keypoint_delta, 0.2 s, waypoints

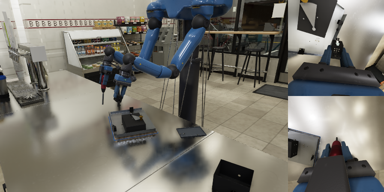R -303 387 1338, -26 94 -22, -65 0 76, 36. L -162 397 1081, -32 94 -15, -81 -35 -47, 31. Base. Camera 597, -1 35 94, 100 3 0

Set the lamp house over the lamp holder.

R500498502478500525523500470 L485545529559526538514497504 B500500500
